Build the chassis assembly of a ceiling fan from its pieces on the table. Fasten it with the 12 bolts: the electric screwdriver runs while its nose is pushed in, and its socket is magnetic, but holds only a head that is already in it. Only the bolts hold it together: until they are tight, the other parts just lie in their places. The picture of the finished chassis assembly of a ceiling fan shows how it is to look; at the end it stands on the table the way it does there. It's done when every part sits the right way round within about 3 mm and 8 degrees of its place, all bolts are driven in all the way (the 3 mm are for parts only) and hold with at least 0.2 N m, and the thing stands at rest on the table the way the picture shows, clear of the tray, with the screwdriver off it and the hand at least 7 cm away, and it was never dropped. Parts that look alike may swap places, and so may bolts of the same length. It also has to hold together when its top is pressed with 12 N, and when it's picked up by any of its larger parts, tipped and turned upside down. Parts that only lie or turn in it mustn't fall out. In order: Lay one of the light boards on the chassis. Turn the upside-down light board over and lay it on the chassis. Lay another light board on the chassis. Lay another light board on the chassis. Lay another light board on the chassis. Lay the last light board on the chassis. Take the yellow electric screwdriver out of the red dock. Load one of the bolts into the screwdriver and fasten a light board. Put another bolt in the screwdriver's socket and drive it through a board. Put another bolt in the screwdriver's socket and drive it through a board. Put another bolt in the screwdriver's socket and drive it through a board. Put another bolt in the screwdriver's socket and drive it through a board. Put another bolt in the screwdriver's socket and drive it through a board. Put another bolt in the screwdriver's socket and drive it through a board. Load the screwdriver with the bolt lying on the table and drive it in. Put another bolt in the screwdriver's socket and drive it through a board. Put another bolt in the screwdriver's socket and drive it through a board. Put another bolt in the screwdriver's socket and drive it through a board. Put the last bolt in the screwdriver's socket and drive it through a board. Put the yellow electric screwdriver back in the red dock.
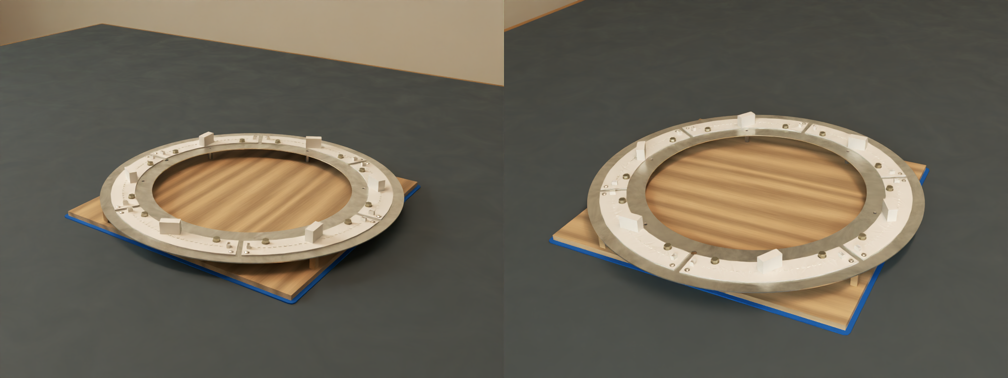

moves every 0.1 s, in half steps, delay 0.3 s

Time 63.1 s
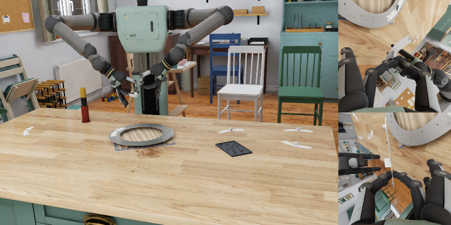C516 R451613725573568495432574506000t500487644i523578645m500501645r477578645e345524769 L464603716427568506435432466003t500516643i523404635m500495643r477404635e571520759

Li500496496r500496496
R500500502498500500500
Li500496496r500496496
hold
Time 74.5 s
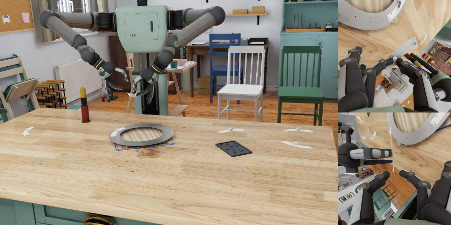C516 R438601725573568495432573508021t500480645i523603629m500518646r477600631e336517779 L456610716435576508426440469003t500511644i523422645m500491647r477422645e559520751

R431508470547552516500e507486498 L499532489536446472500
R416510464557564521500 L497536487539432467500
R411510461558572523500 L497540487540424463500
R411514461556576524500 L497544489536420464500
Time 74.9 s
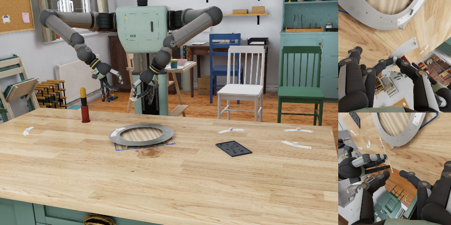C516 R425603720564577495435558550021t500480645i523603629m500518646r477600631e335516780 L455616714446584507434463435003t500511644i523422645m500491647r477422645e553520748

R409514459553580526500 L497544489532416463500
R411512459547584524500 L497544487526414463500
R412510457543586525500 L498544485521412464500
R411512459539586526500e535496466 L499544487515412465500e412528488
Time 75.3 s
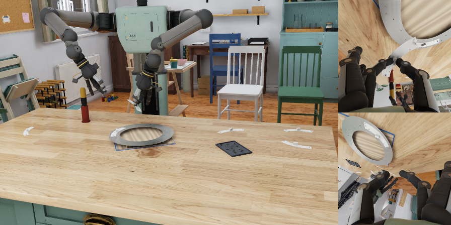C516 R405606710547588497473518594021t500480645i523603629m500518646r477600631e338513777 L455626711468595504481498402003t500511644i523422645m500491647r477422645e539525743

R411514459535588525500 L499540489510416469500
R413512460529590526500 L499534489505424472500
R411512459524592527500 L500528494502438478500
R413510460520590528500 L499518496500460485500
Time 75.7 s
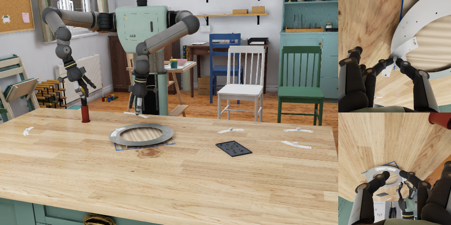C516 R387609702531595498528493596021t500480645i523603629m500518646r477600631e343513772 L455634708488599502537506407003t500511644i523422645m500491647r477422645e522531741

R413512468516588527500 L502510499498476491500
R414512480510578525500 L502504500
R417514504505562520500
R422516532500540515500e478508515 L501498502
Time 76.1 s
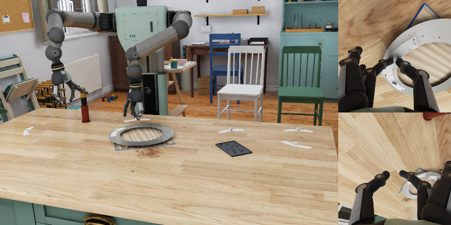C516 R367612693511599500583491554021t500480645i523603629m500518646r477600631e351517765 L454639706500600501566500425003t500511644i523422645m500491647r477422645e512536741

R426518556500522508500
R429516571
R430518579
R432518582
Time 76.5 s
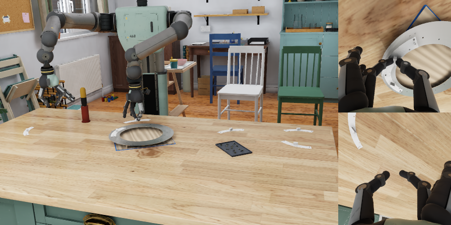C516 R349616698500600500597499523021t500480645i523603629m500518646r477600631e346518769 L454639706500600500567500426003t500511644i523422645m500491647r477422645e511536741

R435516578
R443514570
R457510555
R470506538
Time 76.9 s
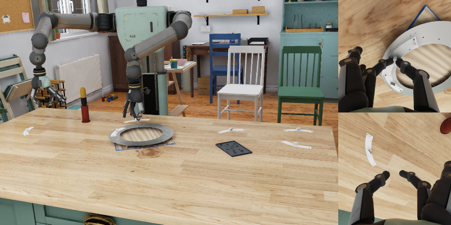C516 R332621717500600500597500523021t500480645i523603629m500518646r477600631e331520784 L454639706500600500567500426003t500511644i523422645m500491647r477422645e512536741

R484502523
R495500511
hold
hold
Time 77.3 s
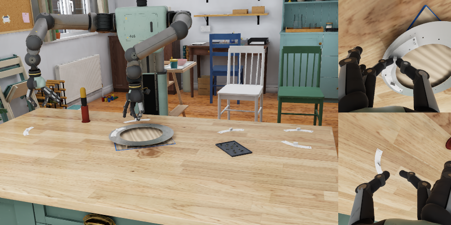C516 R326622724500600500597500523021t500480645i523603629m500518646r477600631e326521792 L454639706500600500567500426003t500511644i523422645m500491647r477422645e512536741

hold
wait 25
L503502503502498500500
L503508503504498501500
L501516502506496501500
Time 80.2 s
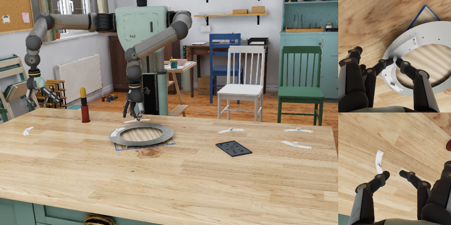C516 R326622724500600500597500523021t500480645i523603629m500518646r477600631e326521792 L454639706500600500567500426003t500511644i523422645m500491647r477422645e512536741

L501520502505496503500
L501518502503498503500
L503516503
L503510503
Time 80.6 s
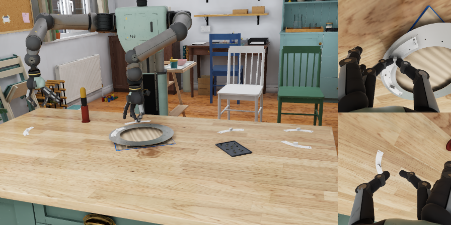C516 R326622724500600500597500523021t500480645i523603629m500518646r477600631e326521792 L454643706499600504569504428003t500511644i523422645m500491647r477422645e510539741

L501504502
L501500502
L503500505
L503500503
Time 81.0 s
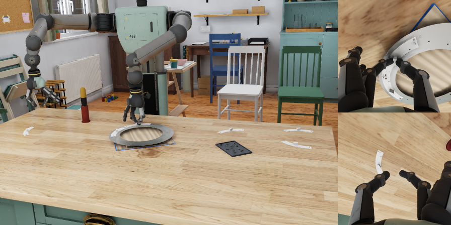C516 R326622724500600500597500523021t500480645i523603629m500518646r477600631e326521792 L454645706499600505569504428003t500511644i523422645m500491647r477422645e510540742

L500500502
L500500500
L500502498m500513494
L502502499
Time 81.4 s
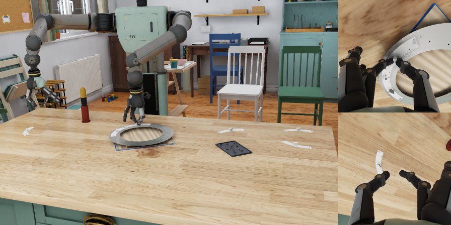C516 R326622724500600500597500523021t500480645i523603629m500518646r477600631e326521792 L454646706499600505569504428003t500511644i523422645m500491647r477422645e510541742

L506502501t500493497
R502498500 L505502503
L505502505
L500500506
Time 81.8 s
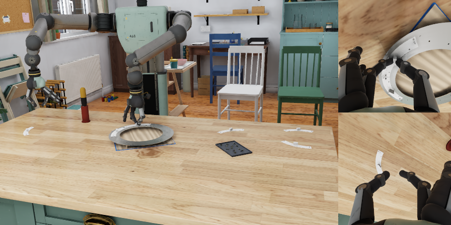C516 R326622724500600500597500523021t500480645i523603629m500518646r477600631e326521792 L455646706499600505569504428003t500511644i523422645m500491647r477422645e510541742

L497498505
L497500503
L500500502
L501500502
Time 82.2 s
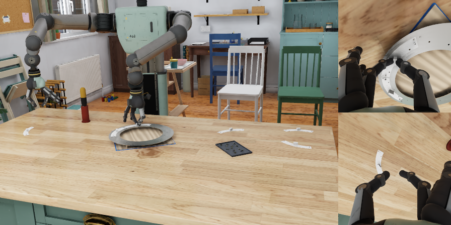C516 R326622724500600500597500523021t500480645i523603629m500518646r477600631e326521792 L455646706499600504569504428003t500512644i523422645m500491646r477422645e510541742

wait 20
Lt500492497
hold
hold
hold
Lm500511495
Lt500496499m500506498
Lt500501500m500501500
Lm500499500
L501500502t500501500
Lt500501500m500499500
Lt500502500m500498500
Lt500506500i500497499m500494500r500497499
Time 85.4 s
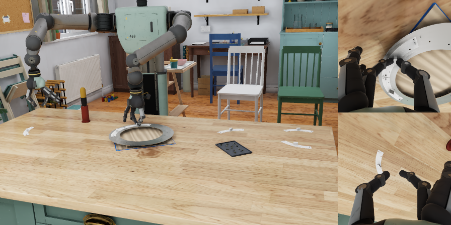C516 R326622724500600500597500523021t500480645i523603629m500518646r477600631e326521792 L455646706499600505569504428006t500513644i523422645m500490647r477422645e510541742

Lt500509500i500486492m500493499r500487493
Lt500510501i500486492m500494500r500483491
Li500486492r500484490
Lt500504501i500487491r500488491
Li500490492r500495496
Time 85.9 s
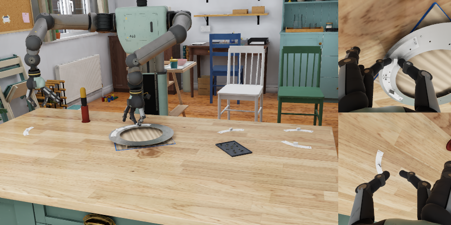C516 R326622724500600500597500523021t500480645i523603629m500518646r477600631e326521792 L454646706499600505569504428018t500519644i523412640m500484646r477412640e510541742

L504496501i500493494
L502490500t500501501r500496497
L502482500t500499500i500498498r500496496
L507474498t500497500r500496496
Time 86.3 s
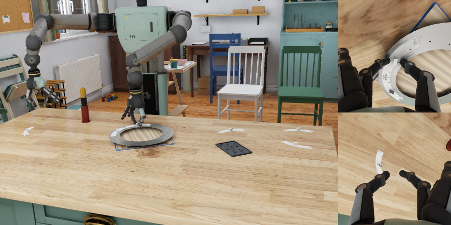C516 R326622724500600500597500523021t500480645i523603629m500518646r477600631e326521792 L455646706499600505569504428022t500522645i523400631m500482647r477403634e510541742

L518474486e500480498
L532480473r500498498
L543486461
L548492456
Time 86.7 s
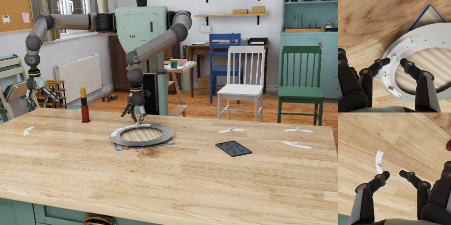C516 R326622724500600500597500523021t500480645i523603629m500518646r477600631e326521792 L457641704499600504569504428020t500520645i523398629m500482647r477402633e511538741

L541494461r500495495
L529494474r500494495
L515494489500500500500
Lr500497497
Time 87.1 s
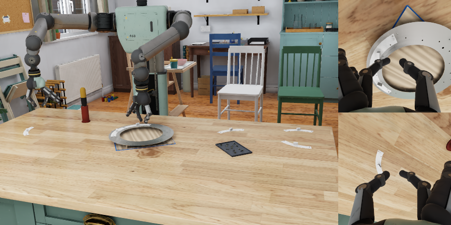C516 R326622724500600500597500523021t500480645i523603629m500518646r477600631e326520792 L465640695498600505569505428020t500520645i523398629m500482647r477403634e513536741

Lr500498498
hold
hold
Lr500499499
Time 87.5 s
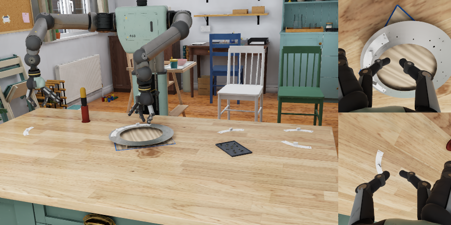C516 R326622724500600500597500523021t500480645i523603629m500518646r477600631e326520792 L467639694499600505569505428020t500520645i523398629m500482647r477399630e513536741

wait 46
R500500500500498500500
R495506497500494500500
R486514490500488500500t500501500m500498500r500502498
R478524482500480500500t500504499i500497503m500494498r500501499
R467534475500474502500t500507498i500494505m500490497r500497502e524532461
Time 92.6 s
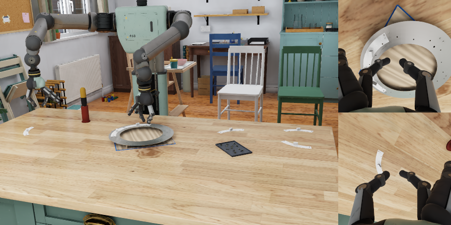C516 R326623723500600500597500524021t500480645i523603629m500518646r477600631e326521791 L467639694499600505569504428020t500520645i523398629m500482647r477398629e513536741

R457546466498466501500t500508497i500494505m500489496r500494504
R455550466498464500500t500505498i500494505m500494498r500494505
R460542469500468500500t500497502i500505496m500507503r500505496e547548444 L504498501
R471530476500476502500 Le490502499
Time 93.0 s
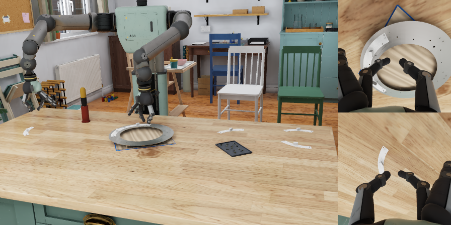C516 R318631717500600500590500543008t500485643i523598633m500510644r477594636e331526784 L467639694499600505569504428020t500520645i523398629m500482647r477398629e513536741

R481518485498484501500r500506495e535540466 L503498503
R491506494498490501500r500506495
Rr500505496
Rt500499500
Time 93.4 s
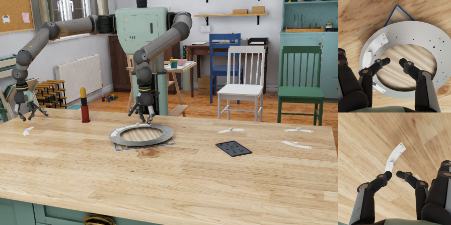C516 R311638711501600500580499559015t500483645i523602630m500516646r477598633e339534774 L467639693498600505569505428020t500520645i523398629m500482647r477398629e513535741

hold
hold
hold
hold
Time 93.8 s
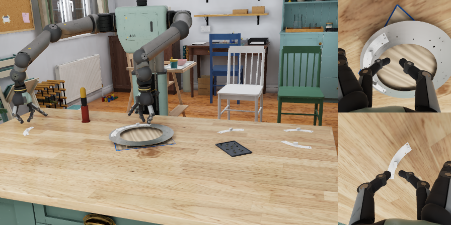C516 R310639711500600500579500561017t500482645i523603629m500517647r477602630e340536774 L467639693499600505569504428020t500520645i523398629m500482647r477398629e513536741

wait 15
R503498503
R503504505
R502512507
R504524509500502500500
R504532509
R504530509
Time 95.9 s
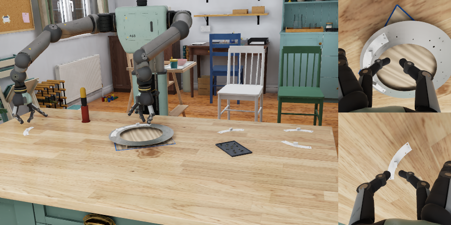C516 R310641711500600500579500561017t500482645i523603629m500517647r477602630e340537774 L467639693499600505569504428020t500520645i523398629m500482647r477398629e513536741

R504526507
R503518505
R503514505
R503508503
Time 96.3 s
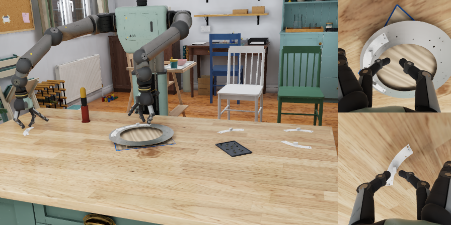C516 R310648712500600500580500560017t500482645i523603629m500517647r477602630e342541773 L467639693499600505569504428020t500520645i523398629m500482647r477398629e513536741

R503504505
hold
hold
hold
